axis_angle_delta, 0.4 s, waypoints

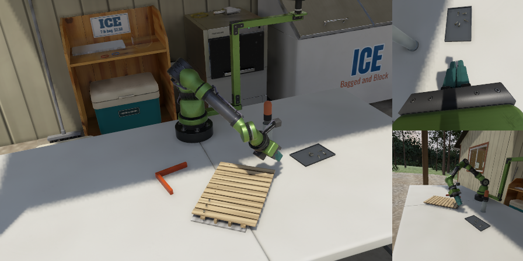R 404 204 831, -25 62 -74, 93 37 0, 6. Camera 1477 -346 1622, -85 20 -49, 27 96 -8

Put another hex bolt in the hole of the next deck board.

position: 3.1 -11.5 1.1; rotation: -0.56 -0.10 -0.82 27.8; gripper: 0.0
